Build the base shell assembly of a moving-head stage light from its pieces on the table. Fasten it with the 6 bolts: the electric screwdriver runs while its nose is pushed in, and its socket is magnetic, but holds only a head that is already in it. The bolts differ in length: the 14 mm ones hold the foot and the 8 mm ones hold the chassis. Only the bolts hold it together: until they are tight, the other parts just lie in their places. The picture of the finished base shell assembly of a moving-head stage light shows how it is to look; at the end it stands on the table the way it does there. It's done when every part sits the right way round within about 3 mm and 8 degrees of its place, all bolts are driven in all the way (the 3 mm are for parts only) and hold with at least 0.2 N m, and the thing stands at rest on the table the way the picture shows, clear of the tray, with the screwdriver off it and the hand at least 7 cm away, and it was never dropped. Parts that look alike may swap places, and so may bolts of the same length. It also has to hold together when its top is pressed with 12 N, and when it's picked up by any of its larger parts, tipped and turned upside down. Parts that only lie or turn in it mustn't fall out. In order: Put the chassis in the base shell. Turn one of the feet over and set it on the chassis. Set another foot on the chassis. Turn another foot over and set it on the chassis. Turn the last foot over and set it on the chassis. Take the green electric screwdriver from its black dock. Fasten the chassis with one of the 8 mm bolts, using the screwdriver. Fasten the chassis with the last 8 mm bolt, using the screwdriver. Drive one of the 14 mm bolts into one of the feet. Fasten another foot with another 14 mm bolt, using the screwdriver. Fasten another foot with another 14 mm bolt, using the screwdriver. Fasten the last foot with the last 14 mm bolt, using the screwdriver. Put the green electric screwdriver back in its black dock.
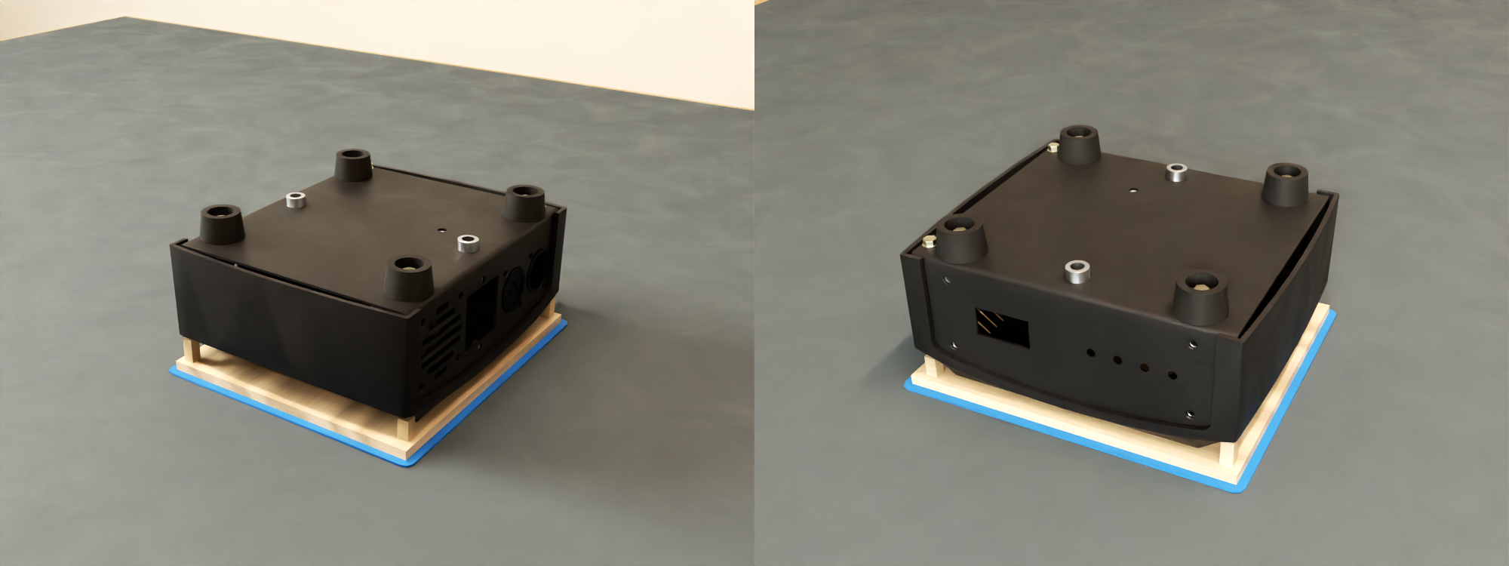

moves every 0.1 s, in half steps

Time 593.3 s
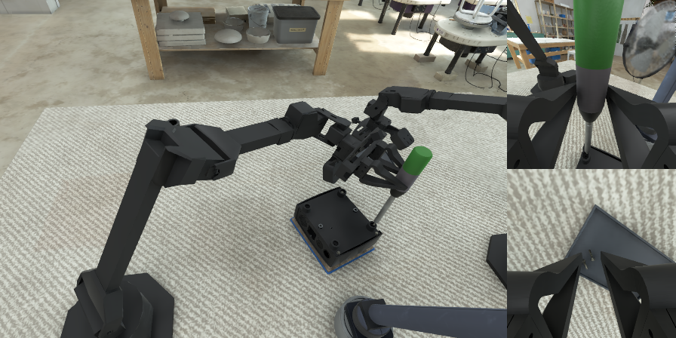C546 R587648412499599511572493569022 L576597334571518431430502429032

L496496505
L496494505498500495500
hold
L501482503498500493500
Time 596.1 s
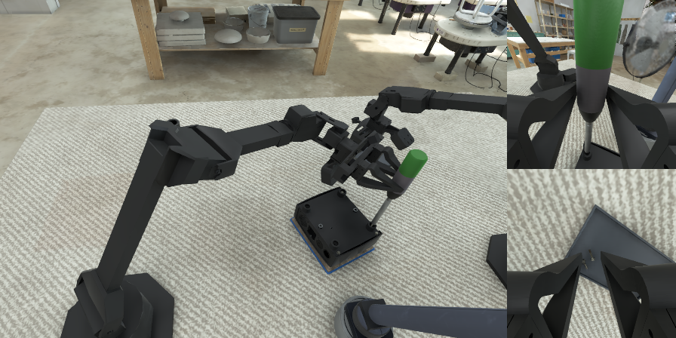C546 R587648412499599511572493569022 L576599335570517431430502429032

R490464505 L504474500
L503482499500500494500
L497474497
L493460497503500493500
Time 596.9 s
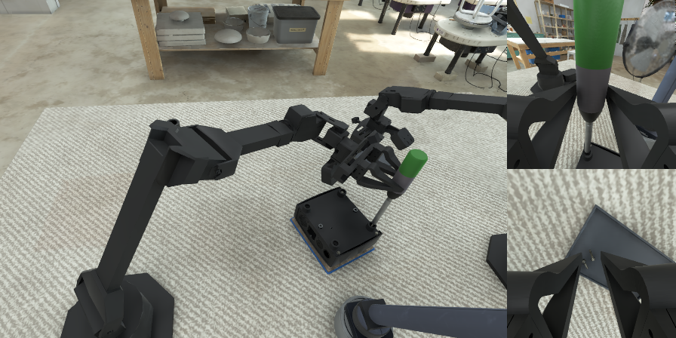C546 R587648412499599511572493569022 L576599335570517431430502429032

L503470497
L506472500500498494500
L503476503
L500476504
L498466499502500494500
L493456495503500493500
L497468497502500494500
L501484498500500496500
L501488498
hold
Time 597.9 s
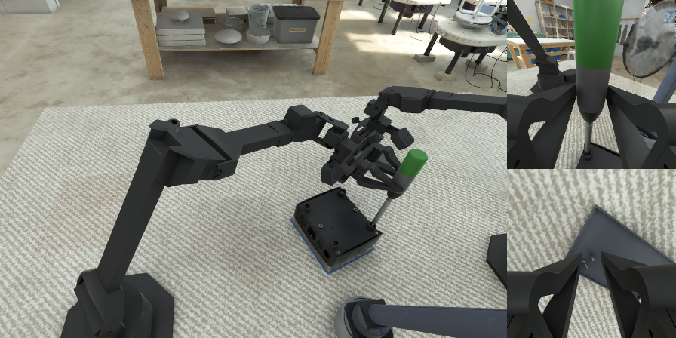C546 R587647412499599511572493569022 L576599335571517431430502429032

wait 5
L500470496502500494500
L498444495506500490500
L494438493
L491440495505500491500
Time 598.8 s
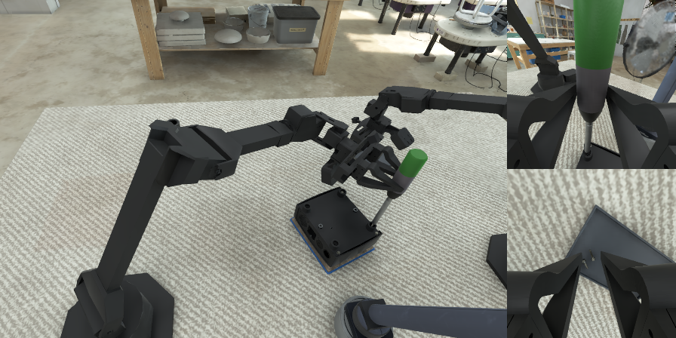C546 R587647412499599511572493569022 L576599335571517431430502429032

L493454497503500493500
L496474499502500494500
L497470497503500493500
L497454492504500491500
L500458494
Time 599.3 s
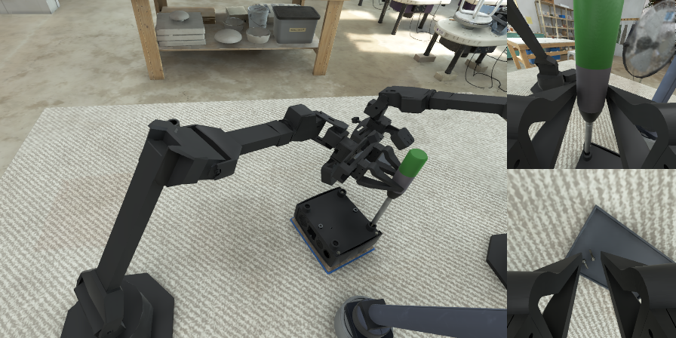C546 R587647412499599511572493569022 L576599335570517431430502429032

L506468496503500493500
L506474500
L505474504
L499466502
L493454497504500491500
L491450495
L495450492
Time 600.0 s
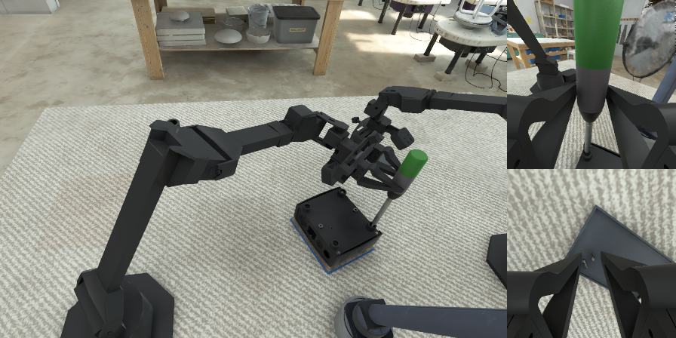C546 R587647412499599511572493569022 L576599334570517431430502429032

L498458493
L505470498503498493500
L504478501502498494500
L503484503
L501484503502500494500
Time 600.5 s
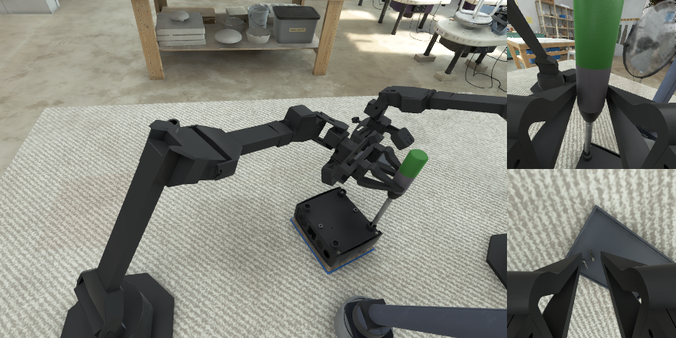C546 R587647412499599511572493569022 L576599335571517431430502429032

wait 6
L498468499503500493500
L497446497505500491500
L495432496506500490500
L495422496507500488500
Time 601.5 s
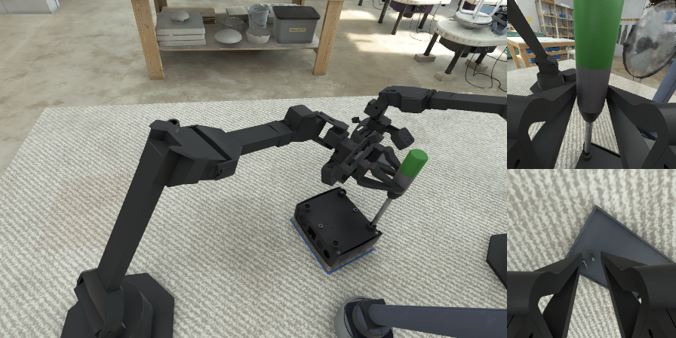C546 R587647412499599511572493569022 L576599335570517431430501429032

L494416498
L493418497
L494442500506500490500
L497472501502500494500
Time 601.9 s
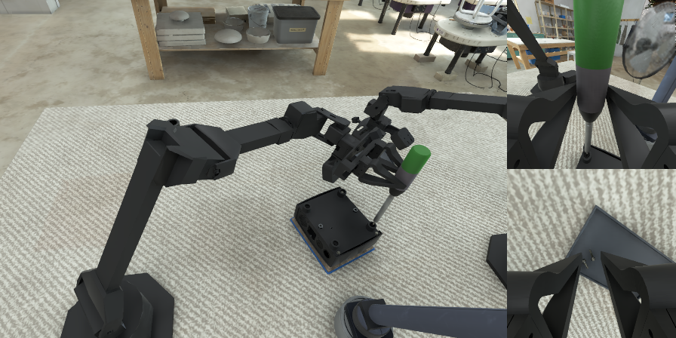C546 R587647412499599511572493569022 L576597334570517431430502429032

L497480503
hold
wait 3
L497480501500500496500
hold
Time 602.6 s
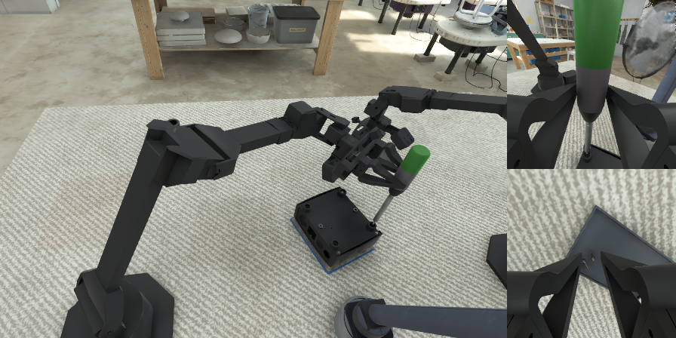C546 R587647412499599511572493569022 L576597335570517431430502429032

hold
hold
L499480502
L499484502
L500488500
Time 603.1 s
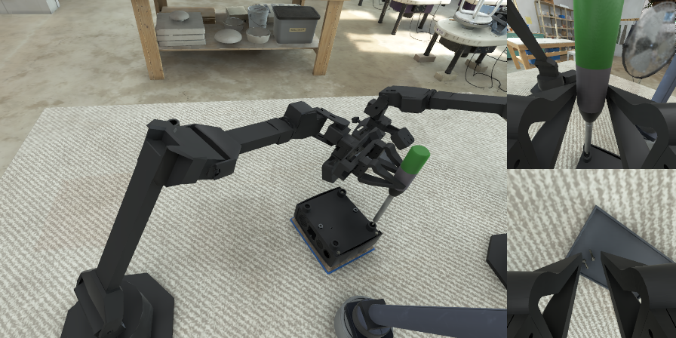C546 R587647412499599511572493569022 L576597335570517431430502429032

L501490498
L501494496
L501492496
L503490497
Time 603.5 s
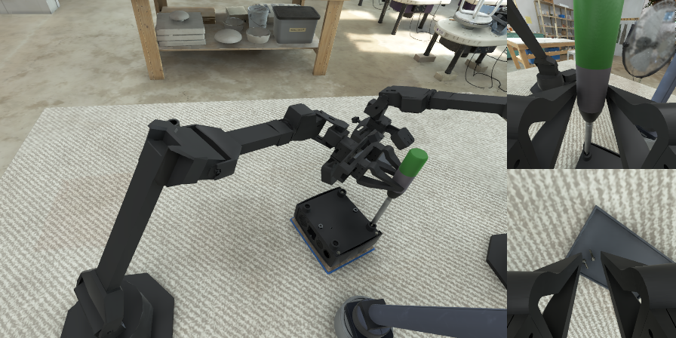C546 R587647412499599512572493569022 L576599334570517431430502429032

L503482499
L503474503500498494500
L499462502504498491500
L494450498504500489500
L491448495
L493448491
L498458493
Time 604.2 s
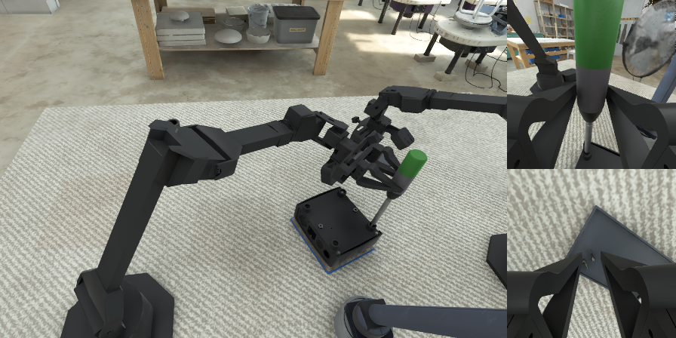C546 R587647412499599512572493569022 L575599334570517431429502429032

L503468497501498492500
L504474500500498494500
L505476504
L503478503
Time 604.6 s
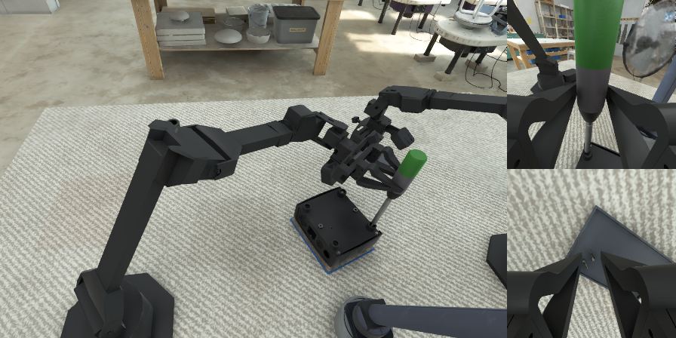C546 R587647412499599512572493569022 L576599335570517431430503429032

L500480504500500496500
L497476501
L498470495502500494500
L498468495
hold
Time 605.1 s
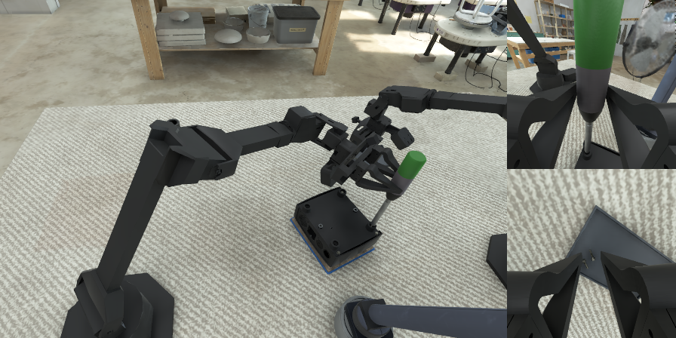C546 R587647412499599512572493569022 L576600335570517431430502429032

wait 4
L498464495503500493500
L498456493504500491500
L499456491
L501474492503500493500
L502490494500500496500
L504494495
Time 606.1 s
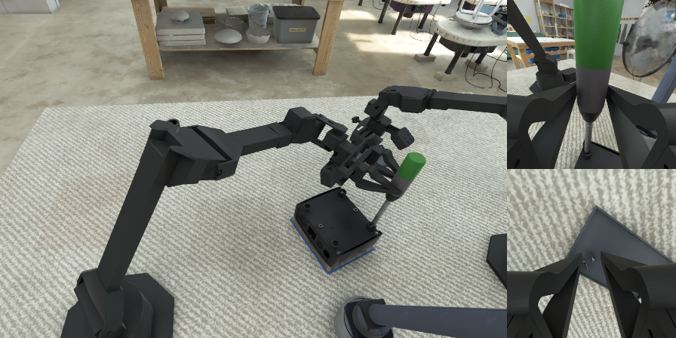C546 R587647412498599512572493569022 L576601334570517431429502429032

L503494497499498497500
L503492497
hold
hold
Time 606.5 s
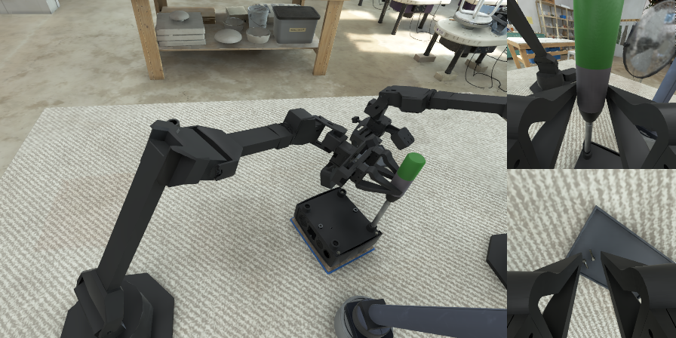C546 R587647412498599512572493569022 L576601334571516431430502429032

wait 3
L500490496
L497476497504502495500
L492458499507502494500
L491456495
L494456489
L498460489505500493500
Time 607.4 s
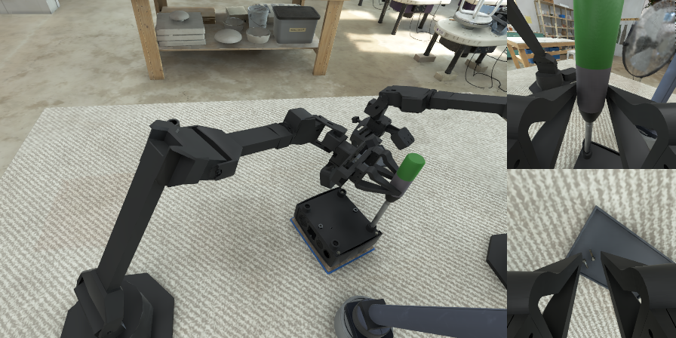C546 R587647412498599512572493569022 L575601334570517431430502429032

L502464490
L506474496
L508480501
L507482505502500494500
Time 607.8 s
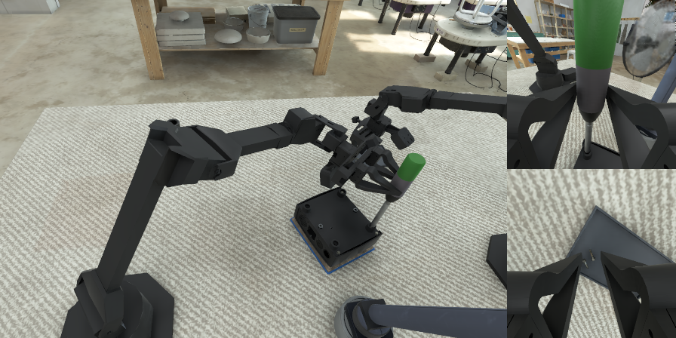C546 R587647412498599512572493569022 L575601334570517431430502429032

L505482510
L498470506
L491460501505500493500
L490458498
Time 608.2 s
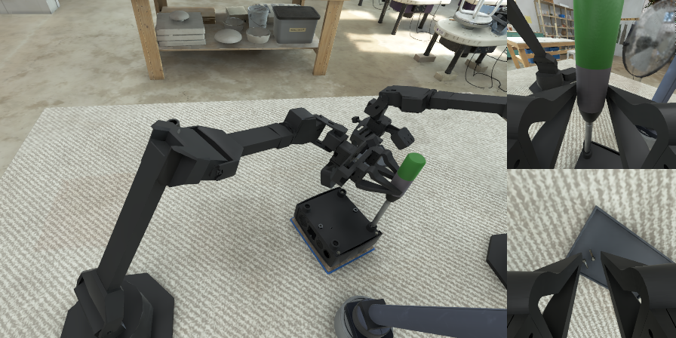C546 R587647412498599512572493569022 L576601334570517431429502429032

L491456495
L495456492
L497458490
L503468493
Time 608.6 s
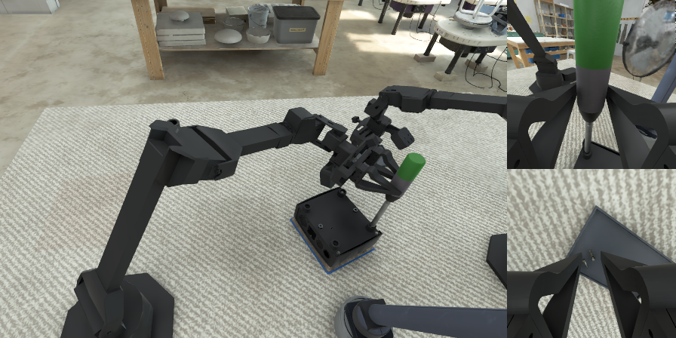C546 R587647412498599512572493569022 L575601334570517431430502429032

L508480497502500494500
L506484500
L504484506
L502482507502498494500
